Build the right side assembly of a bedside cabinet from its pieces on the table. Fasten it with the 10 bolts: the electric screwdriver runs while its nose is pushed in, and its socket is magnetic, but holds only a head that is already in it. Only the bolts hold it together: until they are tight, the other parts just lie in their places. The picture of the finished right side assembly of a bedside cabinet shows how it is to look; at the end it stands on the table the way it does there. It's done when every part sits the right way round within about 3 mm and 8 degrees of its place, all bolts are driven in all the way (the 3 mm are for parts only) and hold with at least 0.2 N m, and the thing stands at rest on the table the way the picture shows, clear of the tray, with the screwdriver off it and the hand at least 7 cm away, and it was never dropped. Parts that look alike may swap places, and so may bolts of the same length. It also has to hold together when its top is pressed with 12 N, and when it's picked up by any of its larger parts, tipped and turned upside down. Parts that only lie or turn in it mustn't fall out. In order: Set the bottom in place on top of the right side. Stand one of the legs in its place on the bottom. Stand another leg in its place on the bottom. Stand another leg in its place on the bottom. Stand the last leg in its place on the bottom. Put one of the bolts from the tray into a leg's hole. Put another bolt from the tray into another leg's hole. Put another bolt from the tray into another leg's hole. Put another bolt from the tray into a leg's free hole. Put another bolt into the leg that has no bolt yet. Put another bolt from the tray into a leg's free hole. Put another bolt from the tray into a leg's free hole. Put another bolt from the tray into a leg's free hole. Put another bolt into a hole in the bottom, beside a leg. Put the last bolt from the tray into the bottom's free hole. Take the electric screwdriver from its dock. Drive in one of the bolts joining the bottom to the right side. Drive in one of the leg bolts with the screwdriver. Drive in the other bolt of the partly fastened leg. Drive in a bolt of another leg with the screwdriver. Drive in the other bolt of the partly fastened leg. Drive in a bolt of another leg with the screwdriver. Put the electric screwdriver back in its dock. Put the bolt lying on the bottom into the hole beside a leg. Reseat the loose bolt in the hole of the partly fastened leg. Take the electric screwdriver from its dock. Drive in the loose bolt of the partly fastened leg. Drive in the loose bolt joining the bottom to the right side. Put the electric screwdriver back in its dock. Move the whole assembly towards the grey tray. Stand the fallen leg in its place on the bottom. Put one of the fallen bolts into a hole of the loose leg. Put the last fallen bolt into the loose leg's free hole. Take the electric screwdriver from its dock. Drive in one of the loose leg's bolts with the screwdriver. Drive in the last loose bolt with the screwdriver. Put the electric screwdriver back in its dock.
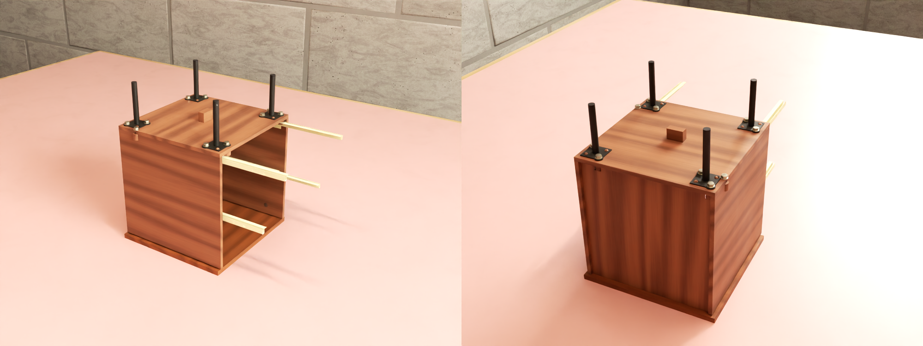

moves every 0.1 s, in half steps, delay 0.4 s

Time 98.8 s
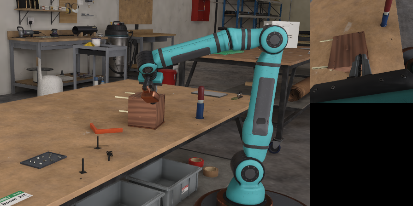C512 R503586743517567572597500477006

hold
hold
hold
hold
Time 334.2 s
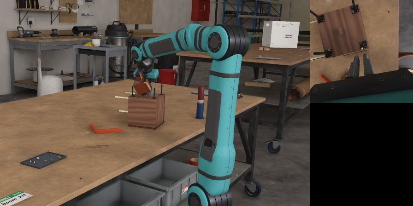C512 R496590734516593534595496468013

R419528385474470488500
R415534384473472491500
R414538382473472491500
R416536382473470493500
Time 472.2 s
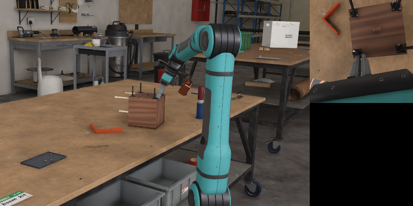C512 R507594744460591509520500598005

R499498498
R498500499
hold
R497500497
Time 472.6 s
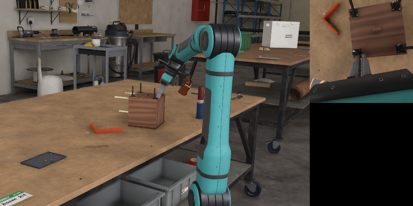C512 R507594744460591509520500598005

R499500496
R501500498
R500500500
hold
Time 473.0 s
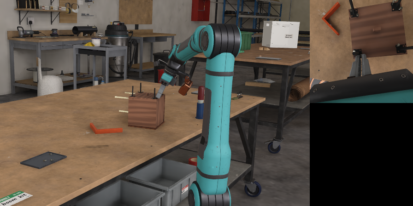C512 R507594744460591508520500598005

R498500501
R498500499
R497502497
R499502496
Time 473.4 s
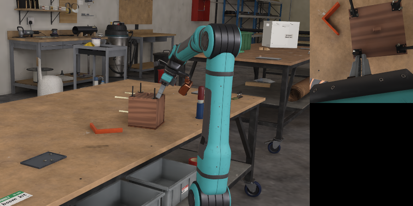C512 R507594744460591509520500598005

hold
hold
hold
R499500496
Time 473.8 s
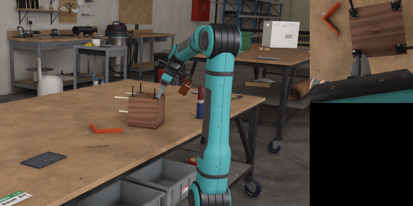C512 R507594744460591508520500598005

hold
R499500496500500500514
R499500496500500500506
hold
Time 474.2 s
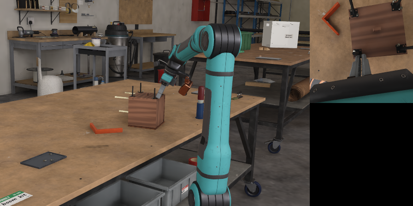C512 R507594744460591509520499598005

R501498498
hold
hold
R501496498
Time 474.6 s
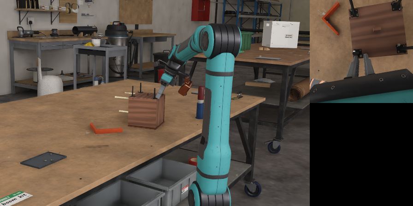C512 R507594744460591509520499598019

hold
hold
R503488497
R507474496
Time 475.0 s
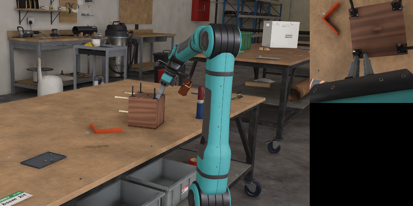C512 R507594744460591509520499598011

R511464495
R512462497
R508472498
R504484499
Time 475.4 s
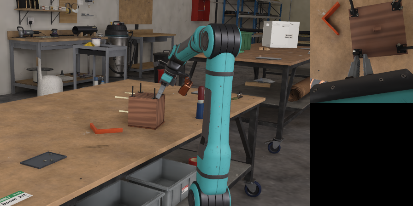C512 R507594744460591509520500598011

R501492498
hold
hold
hold
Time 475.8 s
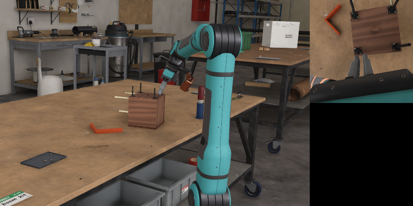C512 R509589744460591509520499598011

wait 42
R499494498502498499504
R499472498504496499500
R496446495507490496497
R481424476512484491500
R460422453515478486500
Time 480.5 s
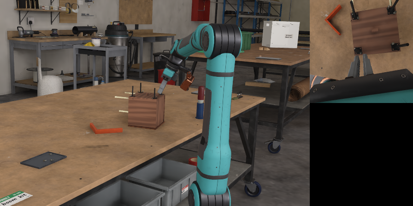C512 R509588744460591509520499598011

R435440429516478483500
R420466412515478486500
R410488406513478486500
R409496402513478488500
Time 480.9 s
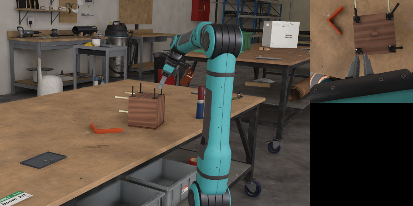C512 R508581743462592510515496599012

R409498402511478487500
R413496401511480487500
R413496401511480487500
R413496401511480487500
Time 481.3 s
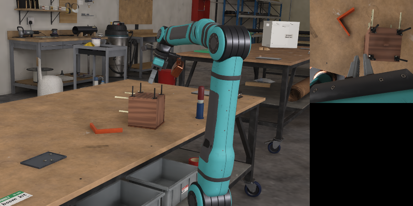C512 R496574730469594514501486599012

R411500402509478487500
R410502404509478487500
R407504401509478487500
R406504397509478487500
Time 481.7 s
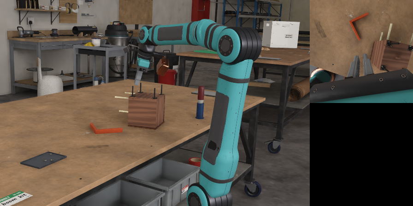C512 R480573713476596517488479597012

R405500395508478485500
R406498397507478486500
R405498402507478486500
R405498403507478486500
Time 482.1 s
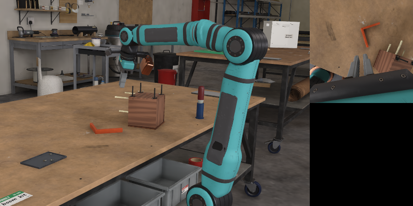C512 R464574697482596521473475593012

R405498403506480484500
R405500403506480484500
R405502403504480484500
R408504405504478484500
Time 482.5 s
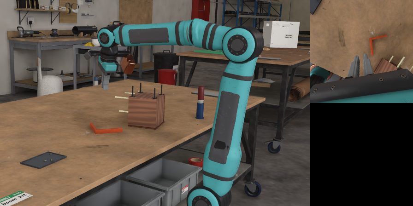C512 R447574680488596524459473587012

R414510405504476482500
R421518407505474480500
R423536409504474478500
R427554414506474478500
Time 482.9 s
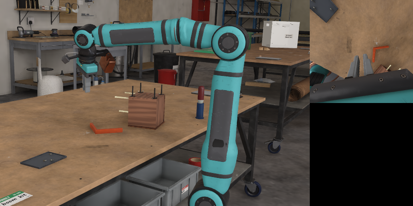C512 R431574663494596527447474580012

R434578425504472476500
R448594438504472476500
R465610454502472477500
R477622467502474479500
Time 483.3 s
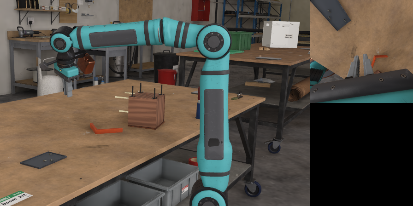C512 R416577647502595530433479571012

R488626480502478479500
R495624489503480481500
R499604496502484485500
R502578499499488490500
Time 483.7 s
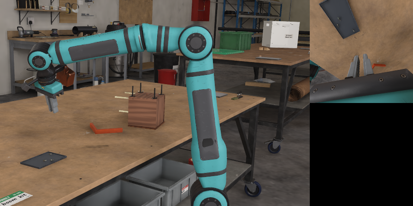C512 R405592635510593534419488558012

R502544501
hold
R502502501500500500500
R502496501
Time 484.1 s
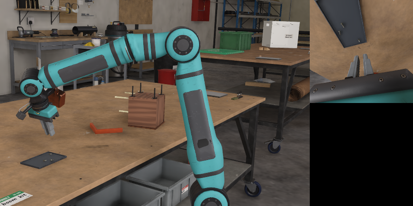C512 R403614633517591537412497547012

hold
hold
hold
hold
hold
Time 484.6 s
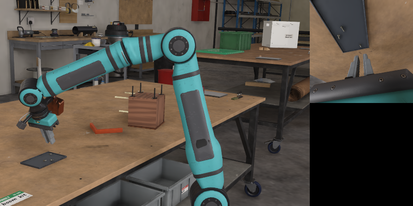C512 R403620633518591537410500545012

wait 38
R502498501502500499500
R502502499509500495500
R502510499520500490500
R500520500533500485500
R500526500544500478500
R499526502551500476500
R499524502551500474500
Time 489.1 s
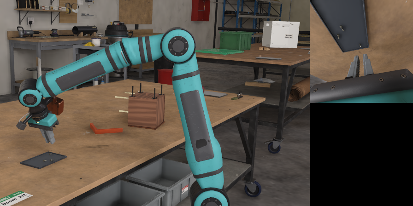C512 R403620633520590540411500545012

R499518502544500480500
R501514502533500485500
R502512499520500490500
R502516499
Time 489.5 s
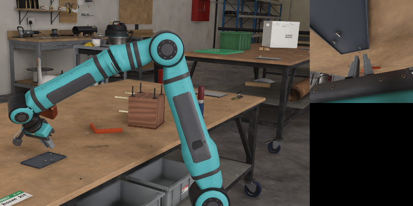C512 R403625633530573561411500545012

R501516498
R502514499
R502510499
R500506500
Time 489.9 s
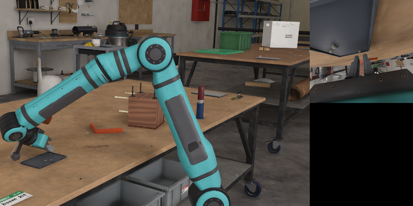C512 R403628633536558573410500545012

hold
R502500499
hold
hold
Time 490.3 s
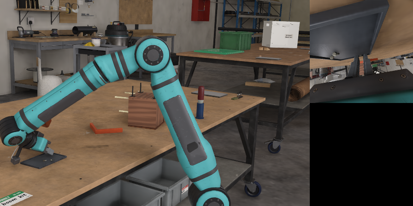C512 R403631633537557573410500545012

R502500501
hold
hold
R503498503
hold
R505498505
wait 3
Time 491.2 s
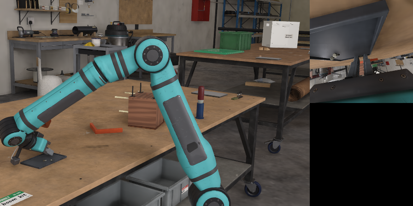C512 R402631633537557574411500545012

hold
hold
hold
R502498499498500501488
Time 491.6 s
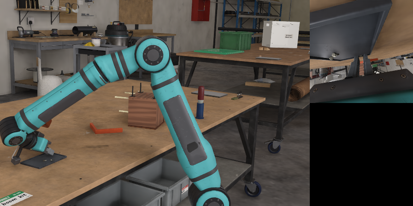C512 R403631633537557573410500545012

hold
hold
hold
hold
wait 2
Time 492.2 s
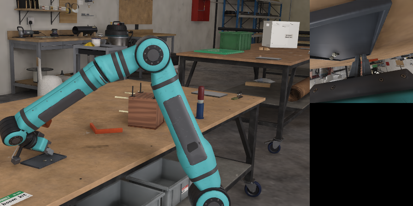C512 R403631633537558573410500545006

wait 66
R502494501
R502472501491500506500
R505444505483500513500
R520412519479504520500
R537396536480508526500
R548392555485512529500
R556396568490514532500
R560404575494514531500
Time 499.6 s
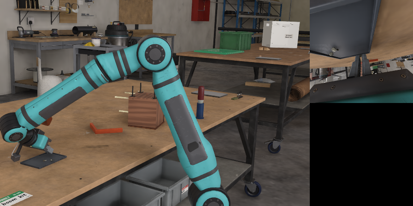C512 R403628633535561571411500545006

R567408577496516530500
R569408577495516528500
R570408576495518528500
R567410577493518529500
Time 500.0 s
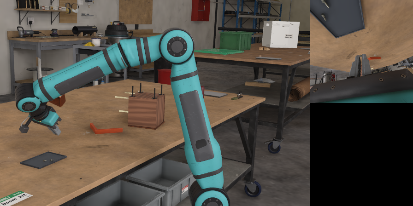C512 R410610641528573562414490550006

R567416577493518529500
R570422581491518529500
R574430583491520529500
R578440589491522529500
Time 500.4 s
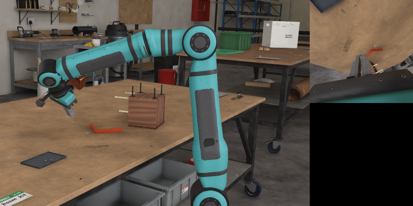C512 R421594654520580557422477559006

R579448593491522527500
R580458596491520527500
R584464597491520527500
R586474597490522525500
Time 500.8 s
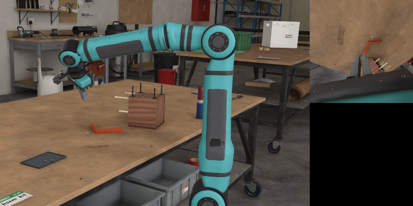C512 R433581668511585551434468568006

R586480597488522526500
R585488599488522524500
R584492604488522524500
R588496603488522524500
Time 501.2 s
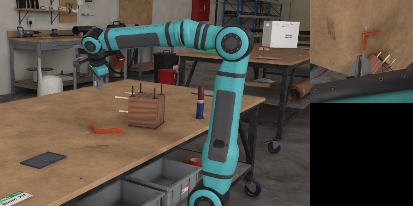C512 R447573684502590544450463578006

R590498602487522522500
R589502600487522522500
R586504603487522520500
R584504604485522521500
